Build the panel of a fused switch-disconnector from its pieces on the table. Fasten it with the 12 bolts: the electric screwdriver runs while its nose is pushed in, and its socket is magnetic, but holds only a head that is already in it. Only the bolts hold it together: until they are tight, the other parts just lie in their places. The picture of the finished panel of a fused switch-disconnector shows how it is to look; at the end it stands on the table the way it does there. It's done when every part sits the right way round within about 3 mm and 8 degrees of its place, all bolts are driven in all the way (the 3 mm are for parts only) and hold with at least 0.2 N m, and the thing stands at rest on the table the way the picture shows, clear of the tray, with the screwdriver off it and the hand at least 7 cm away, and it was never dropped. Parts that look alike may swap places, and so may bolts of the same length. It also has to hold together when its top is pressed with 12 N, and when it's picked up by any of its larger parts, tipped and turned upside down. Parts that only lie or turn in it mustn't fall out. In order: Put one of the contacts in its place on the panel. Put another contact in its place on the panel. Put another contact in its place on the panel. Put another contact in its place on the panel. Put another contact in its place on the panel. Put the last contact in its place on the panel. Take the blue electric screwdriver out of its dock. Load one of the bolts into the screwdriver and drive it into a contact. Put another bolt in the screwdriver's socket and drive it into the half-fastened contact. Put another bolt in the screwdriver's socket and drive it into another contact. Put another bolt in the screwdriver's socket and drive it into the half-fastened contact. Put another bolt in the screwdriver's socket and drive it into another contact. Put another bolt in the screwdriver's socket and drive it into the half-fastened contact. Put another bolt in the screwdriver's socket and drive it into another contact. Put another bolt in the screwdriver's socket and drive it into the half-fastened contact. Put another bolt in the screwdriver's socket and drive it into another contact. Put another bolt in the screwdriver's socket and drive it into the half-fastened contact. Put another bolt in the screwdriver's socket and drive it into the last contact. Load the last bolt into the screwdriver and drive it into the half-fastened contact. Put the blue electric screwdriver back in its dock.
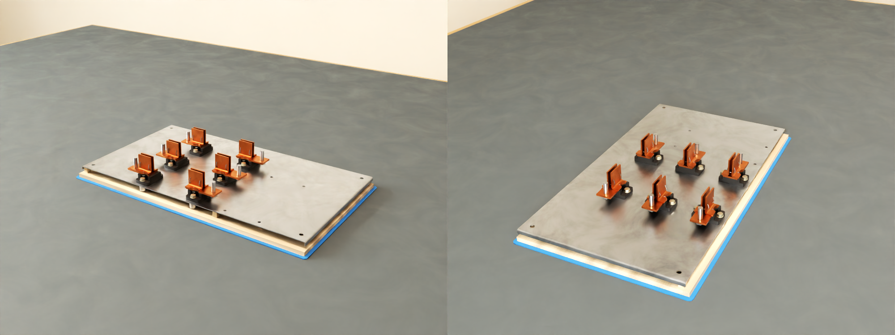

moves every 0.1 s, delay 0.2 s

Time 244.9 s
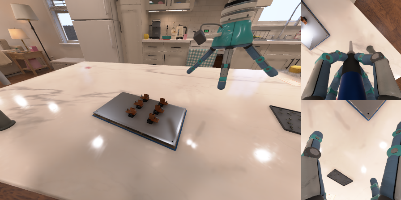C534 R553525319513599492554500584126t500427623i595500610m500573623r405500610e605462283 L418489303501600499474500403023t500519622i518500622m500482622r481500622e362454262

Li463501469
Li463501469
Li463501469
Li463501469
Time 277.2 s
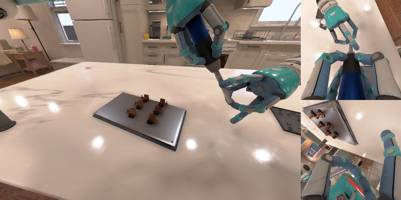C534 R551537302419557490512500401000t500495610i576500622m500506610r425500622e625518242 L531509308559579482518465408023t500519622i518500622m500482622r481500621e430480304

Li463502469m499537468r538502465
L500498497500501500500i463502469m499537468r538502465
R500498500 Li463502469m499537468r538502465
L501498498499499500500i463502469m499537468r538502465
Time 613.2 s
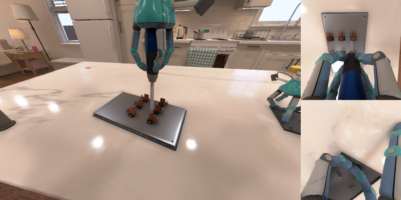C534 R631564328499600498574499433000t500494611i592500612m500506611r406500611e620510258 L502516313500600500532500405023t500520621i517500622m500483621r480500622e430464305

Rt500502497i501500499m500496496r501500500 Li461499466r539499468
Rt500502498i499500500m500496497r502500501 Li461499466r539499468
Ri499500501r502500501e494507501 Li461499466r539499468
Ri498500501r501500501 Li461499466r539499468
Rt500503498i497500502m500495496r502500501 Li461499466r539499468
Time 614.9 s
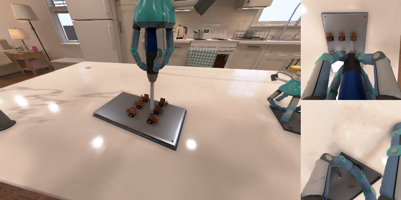C534 R631564328499600498574499433000t500494610i591500613m500506610r410500614e618511258 L502516313500600500532500405023t500520621i517500622m500483621r480500622e430464305

R500498499 Li461499466r539499468
R499495499 Li461499466r539499468
R499494499r506500504 Li461499466r539499468
R500494499i494500504r506500504 Li461499466r539499468
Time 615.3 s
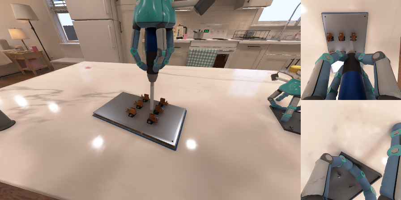C534 R631563328499600497574499433000t500494610i589500614m500506610r413500616e618511258 L502516313500600500532500405023t500520621i517500622m500483621r480500622e430464305

R500494499i494500504r506500503 Li461499466r539499468
Ri494500503r505500503 Li461499466r539499468
Ri495500503r504500502 Li461499466r539499468
Ri496500502r504500502 Li461499466r539499468
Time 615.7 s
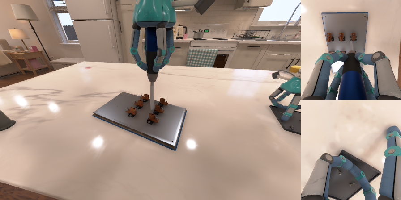C534 R631561328499600497574499433000t500494610i582500619m500505610r420500620e619511258 L502515313500600500532500405023t500520621i517500622m500483621r480500622e430464305

Ri496500502r502500501 Li461499466r539499468
Rt500502499i499500500m500497498 Li461499466r539499468
Ri501500499r497500498 Li461499466r539499468
Ri503500498r496500497 Li461499466r539499468
Ri504500498r495500497 Li461499466r539499468
Ri504500498m500496498r496500498 Li461499466r539499468
Li461499466r539499468
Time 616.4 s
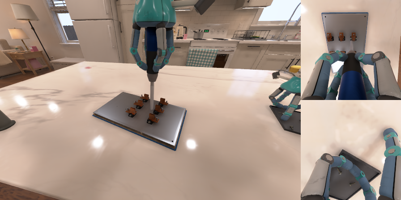C534 R631561328499600497574499433000t500495610i580500619m500505610r420500619e619511258 L502515313500600500532500405023t500520621i517500622m500483621r480500622e430464305

Rr498500499 Li461499466r539499468
Rt500503499 Li461499466r539499468
Li461499466r539499468
Li461499466r539499468
Rm500495497 Li461499466r539499468
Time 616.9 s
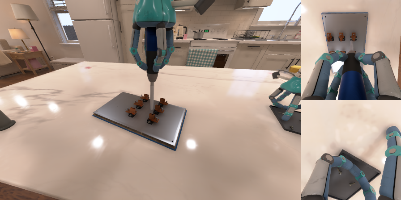C534 R631562328499600497574499433000t500495610i583500618m500505610r416500618e619511258 L502515313500600500532500405023t500520621i517500622m500483621r480500622e430464305

Rt500503498 Li461499466r539499468
Li461499466r539499468
Li461499466r539499468
L501496499500499498500i461499466r539499468
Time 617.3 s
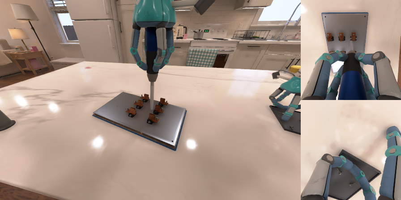C534 R631562328499600497574499433000t500495611i583500618m500505611r416500617e619511258 L502515313500600500532500405023t500520621i517500622m500483621r480500622e430464305

L504494501499497496500i461499466r539499468
R500498499 L509491502497494492500i461499466r539499468
R500497499 L515487504494490487500i461499466r539499468
R500495499 L521481506491485481500i461499466r539499468
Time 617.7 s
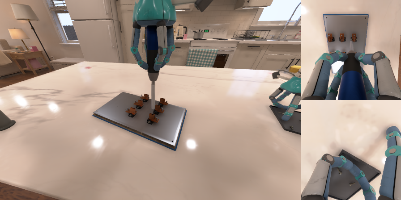C534 R631561328499600497574499433000t500496610i583500618m500504611r416500617e619511258 L503514313504600499535497406023t500520621i517500622m500483621r480500622e429464305

R500494499 L526477508488481477500i461499466r539499468
R498492498500500501500 L528476508487481476500i461499466r539499468
R496491498 L527477507487483478500i461499466r539499468
R494489497500501501500 L522481505488486482500i461499466r539499468
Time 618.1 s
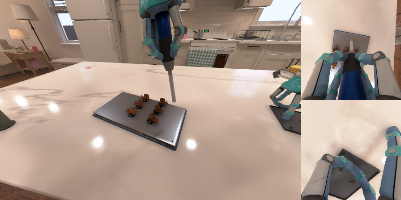C534 R631560328499600497574499433000t500496610i583500618m500504611r416500617e619510258 L514507316534593488552471419023t500520621i517500622m500483621r480500622e426469305

R492486496500502502500 L516486503491490487500i461499466r539499468
R489484495500502503500 L509491502494494492500i461499466r539499468
R486482494500501504500 L504495500497498496500i461499466r539499468
R484482494500499504500e504499497 L501497499i461499466r539499468
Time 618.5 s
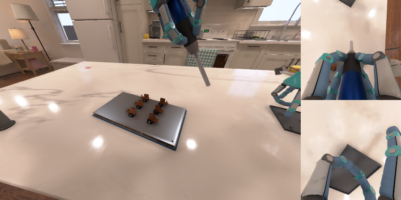C534 R628555327496600497573501431000t500496610i583500618m500504611r416500617e620511257 L523500318557580483555447436023t500520621i517500622m500483621r480500622e426474304

R482482493500497505500e507496496 Li461499466r539499468
R481484493500494505500e508494495 Li461499466r539499468
R482485493501489506500e509493495 Li461499466r539499468
R482487493502484507500e511491495 Li461499466r539499468
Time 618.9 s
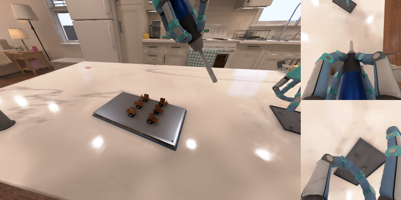C534 R620548324490599497574506433000t500496610i584500618m500504611r416500617e622510255 L524499318559579482555445437023t500520621i517500622m500483621r480500622e426474304

R484490493503479507500e512488494 Li461499466r539499468
R486492494504475507500e513486494 Li461499466r539499468
R487494495505472507500 Li461499466r539499468
R488496495507470506500 Li461499466r539499468
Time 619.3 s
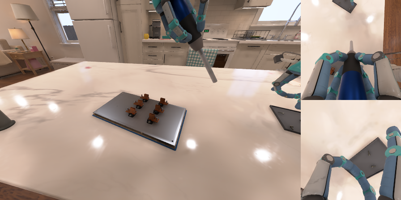C534 R613544322482598497588515455000t500496610i584500618m500504611r416500617e628504252 L524499318559579482555445437023t500520621i517500622m500483621r480500622e426474304

R489497496508466507500 Li461499466r539499468
R490498495509464507500 Li461499466m499539467r539499469
R489498495510463507500 Li461499466m499539467r539499469
R489498495511463508500 Li461499466r539499468
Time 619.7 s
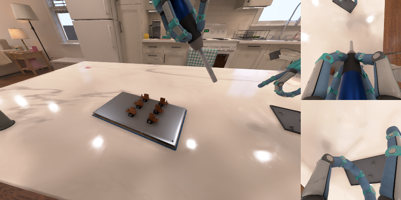C534 R608542320474596496596527502000t500496610i584500618m500504611r416500617e629504251 L524499318559579482555445437023t500520621i517500622m500483621r480500622e426474304

R489498496512463508500 Li461499466r539499468
R489498496513463507500 Li461499466r539499468
R489498495514464507500 Li461499466r539499468
R489498495514464508500 Li461499466r539499468
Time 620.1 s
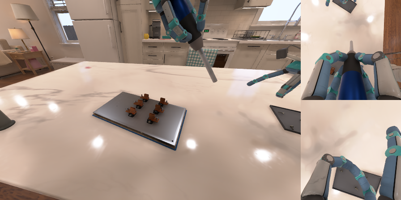C534 R603542318465594495576531557000t500496610i584500618m500504611r416500617e629505250 L524499318559579482555445437023t500520621i517500622m500483621r480500622e426474304

R489498495515464508500 Li461499466m499539466r539499468
R489498496516464508500 Li461499466m499539466r539499468
R489498496517465508500 Li461499466m499539466r539499468
R489498496517466507500 Li461499466r539499468
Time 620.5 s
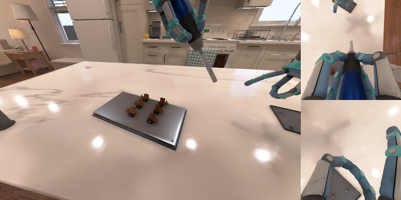C534 R599542316458590495532520592000t500496610i584500618m500504611r416500617e629506249 L524499319559579482555445437023t500520621i517500622m500483621r480500622e426474304

R489498495517468507500 Li461499466r539499468
R489498495517468507500 Li461499466m499539466r539499468
R490498496518468508500 Li461499466m499539466r539499468
R489498496520467508500 Li461499466m499539466r539499468
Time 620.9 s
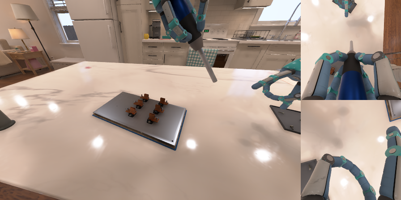C534 R594542315451587494483497598000t500496610i584500618m500504611r416500617e628508248 L524499318559579482555445437023t500520621i517500622m500483621r480500622e426474304

R489499495521467508500 Li461499466m499539466r539499468
R489498495521467508500 Li461499466m499539466r539499468
R489498495522468508500 Li461499466m499539466r539499468
R488498495523469508500 Li461499466m499539466r539499468
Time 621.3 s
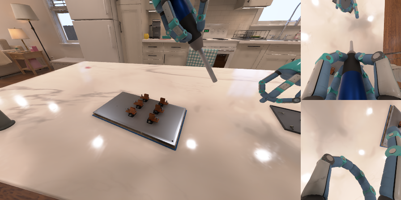C534 R589542314443582493438462568000t500496610i584500618m500504611r416500617e627510247 L524499318559579482555445437023t500520621i517500622m500483621r480500622e426474304

R489498495523469509500 Li461499466m499539466r539499468
R490498495524469509500 Li461499466m499539466r539499468
R490499495525470508500 Li461499466m499539466r539499468
R489498496525471508500 Li461499466m499539466r539498468
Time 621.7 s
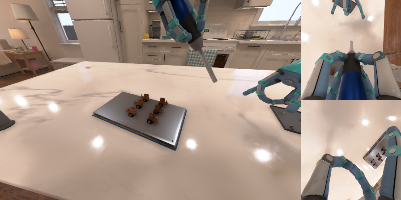C534 R584542313437577493424440524000t500496610i584500618m500504611r416500617e626514245 L524499318559579482555445437023t500520621i517500622m500483621r480500622e426474304

R488497496526471509500 Li461499466m499539466r539498468
R489498495526472509500 Li461499466m499539466r539498468
R489498495526474508500 Li461499466m499539466r539498468
R490497495526475508500 Li461499466m499539466r539498468
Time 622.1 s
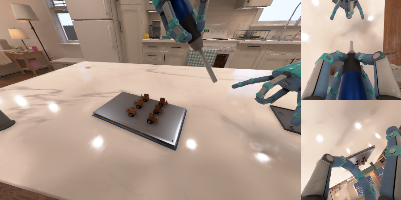C534 R579541311431572492434432468000t500496610i584500618m500504611r416500617e624517244 L524499319559579482555445437023t500520621i517500622m500483621r480500622e426474304

R490498495527474508500 Li461499466m499539466r539498468
R489498495527475508500 Li461499466m499539466r539498468
R487497495527476508500 Li461499466m499539466r539498468
R486497495526478508500 Li461499466m499539466r539498468
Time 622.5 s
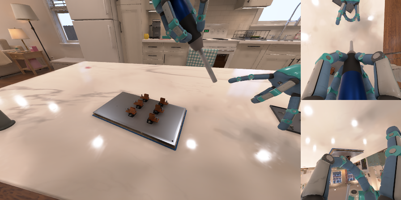C534 R574541309426566492462448423000t500496610i584500618m500504611r416500617e622520243 L524499318559579482555445437023t500520621i517500622m500483621r480500622e426474304

R485497494524480508500 Li461498466m499539466r539498468
R483496493521483507500 Li461498466m499539466r539498468
R480494492518486505500 Li461498466m499539466r539498468
R480494492514489504500 Li461498466m499539466r539498468
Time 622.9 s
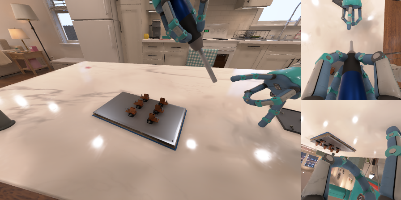C534 R568540307421561491494478403000t500496610i584500618m500504611r416500617e619524241 L524499318559579482555445437023t500520621i517500622m500483621r480500622e426474304

R480494493510492503500 Li461498466m499539466r539498468
R481494493507495502500 Li461498466m499539466r539498468
R482494493504497502500 L500498498i461498466m499539467r539498469
R485495494502498501500 L501498495i461498466m499539467r539498469
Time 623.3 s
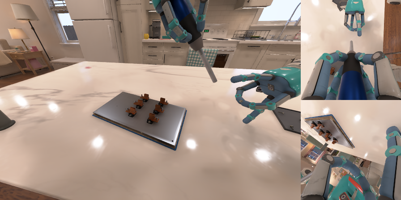C534 R559538305419558490510498401000t500496610i584500618m500504611r416500617e616527241 L524499319559579482555445437023t500520621i517500622m500483621r480500622e426474304

R488495495 L502500492i461498466m499539466r539498468
R490496496 L503502488i461498466m499539466r539498468
R493497497 L504504485i461498466m499539466r539498468
R496497498 L505504484i461498466m499539467r539498469
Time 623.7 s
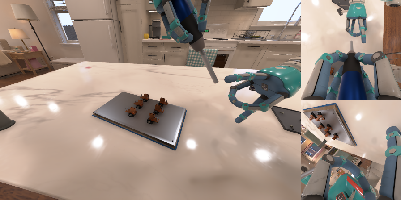C534 R553536302419558490512501401000t500496610i584500618m500504611r416500617e614528241 L524500316559579482555445437023t500520621i517500622m500483621r480500622e426475304

L504503486i461498466m499539467r539498469
R499498499 L503501489i461498466m499539466r539498468
L502500493i461498466m499539466r539498468
L501499496i461498466m499539466r539498468
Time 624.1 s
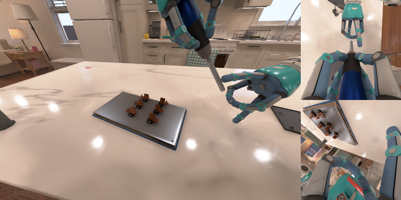C534 R552536302419557490512500401000t500496610i584500618m500504611r416500617e614528241 L526503310559579482555445437023t500520621i517500622m500483621r480500622e426476304

Li461498466m499539467r539498469
L500498498i461498466m499539467r539498469
Li461498466m499539466r539498468
Li461498466m499539466r539498468
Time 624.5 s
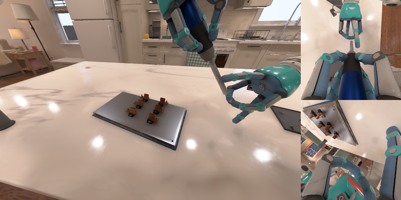C534 R551536302419557490512500401000t500496610i584500618m500504611r416500617e614528241 L527503309559579482555445437023t500520621i517500622m500483622r480500622e426476304

Li461498466m499539466r539498468
Li461498466m499539467r539498469
Li461498466m499539467r539498469
Li461498466m499539466r539498468
Li461498466m499539466r539498468
Li461498466m499539466r539498468
Li461498466m499539467r539498469
Li461498466m499539467r539498469
Li461498466m499539466r539498468
Li461498466m499539466r539498468
Li461498466m499539467r539498469
Li461498466m499539467r539498469
Li461498466m499539466r539498468
Li461498466m499539466r539498468
Li461498466m499539467r539498469
Li461498466m499539467r539498469
Li461498466m499539466r539498468
Li461498466m499539466r539498468
Li461498466m499539467r539498469
Li461498466m499539467r539498469
Li461498466m499539466r539498468
Li461498466m499539466r539498468
Li461498466m499539467r539498469
Li461498466m499539467r539498469
Li461498466m499539466r539498468
Li461498466m499539466r539498468
Li461498466m499539466r539498468
Li461498466m499539467r539498469
Li461498466m499539466r539498468
Li461498466m499539466r539498468
Li461498466m499539466r539498468
Li461498466m499539466r539498468
L501498499501500499500i461498466m499539466r539498468
L504501499502502499500i461498466m499539466r539498468
L506505498503504499500i461498466m499539466r539498468
L507505498503505499500i461498466m499539466r539498468
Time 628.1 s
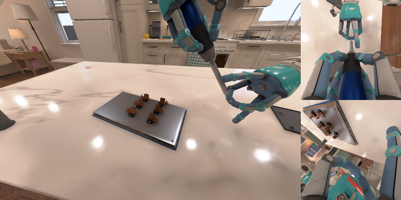C534 R551536302419557490512500401000t500496610i584500618m500504611r416500617e614528241 L527504309559578483553445436023t500520621i517500622m500483621r480500622e427477304

L506503498504505499500i461498466m499539466r539498468
L504502499504505499500i461498466m499539466r539498468
R500497499 L503501499504505499500i461498466m499539466r539498468
L502500499504504499500i461498466m499539466r539498468
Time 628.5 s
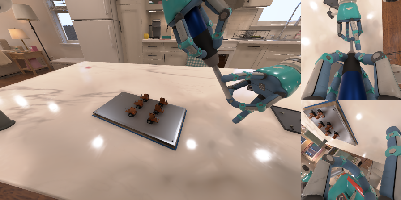C534 R551536302419557490512500401000t500496610i584500618m500504611r416500617e614528241 L530506309559579482548448429023t500520621i517500622m500483621r480500622e429478304

R500498499 L502499498503504499500i461498466m499539466r539498468
Li461498466m499539466r539498468
L501499499i461498466m499539466r539498468
L501499499i461498466m499539466r539498468
